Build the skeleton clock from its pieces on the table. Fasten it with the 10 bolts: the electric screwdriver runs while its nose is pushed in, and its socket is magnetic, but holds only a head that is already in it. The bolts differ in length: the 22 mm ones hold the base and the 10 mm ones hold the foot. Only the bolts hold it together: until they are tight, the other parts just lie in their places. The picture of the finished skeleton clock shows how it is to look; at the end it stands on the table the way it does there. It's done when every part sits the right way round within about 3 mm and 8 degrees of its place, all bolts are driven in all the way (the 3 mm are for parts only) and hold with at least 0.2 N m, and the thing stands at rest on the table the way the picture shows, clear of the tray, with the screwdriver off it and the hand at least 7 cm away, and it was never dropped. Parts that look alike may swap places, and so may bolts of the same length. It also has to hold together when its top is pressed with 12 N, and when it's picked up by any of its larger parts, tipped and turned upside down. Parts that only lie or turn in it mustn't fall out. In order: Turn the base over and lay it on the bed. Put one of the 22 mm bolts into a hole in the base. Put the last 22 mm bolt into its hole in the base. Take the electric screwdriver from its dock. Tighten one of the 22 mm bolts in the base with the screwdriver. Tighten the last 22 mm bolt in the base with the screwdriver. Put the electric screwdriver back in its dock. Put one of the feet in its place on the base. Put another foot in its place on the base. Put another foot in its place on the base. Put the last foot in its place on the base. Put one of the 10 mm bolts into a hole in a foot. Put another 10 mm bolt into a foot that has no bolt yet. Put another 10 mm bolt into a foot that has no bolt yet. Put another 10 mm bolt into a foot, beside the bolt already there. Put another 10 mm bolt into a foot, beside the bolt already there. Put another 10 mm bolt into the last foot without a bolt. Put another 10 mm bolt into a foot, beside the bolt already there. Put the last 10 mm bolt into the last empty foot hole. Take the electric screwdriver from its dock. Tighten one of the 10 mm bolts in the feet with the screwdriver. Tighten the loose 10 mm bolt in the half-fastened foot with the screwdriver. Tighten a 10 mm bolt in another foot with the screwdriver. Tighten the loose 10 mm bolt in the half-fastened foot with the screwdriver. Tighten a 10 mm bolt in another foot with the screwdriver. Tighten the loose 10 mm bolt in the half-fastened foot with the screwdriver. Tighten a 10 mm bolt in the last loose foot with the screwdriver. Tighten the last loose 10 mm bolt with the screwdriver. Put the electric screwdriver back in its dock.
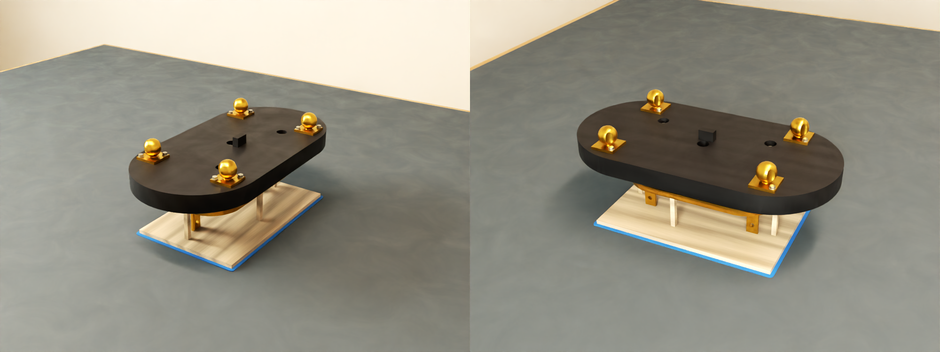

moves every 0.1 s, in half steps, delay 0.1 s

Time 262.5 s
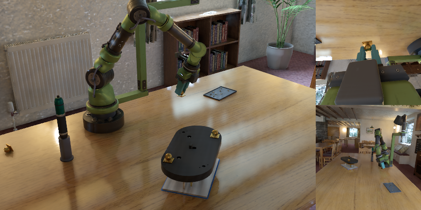C524 R521658627469592526435500424020e481560585

R499476398500486502500e476494468
R501478398500488500500
R499480400500488500500
R495480401500488500500
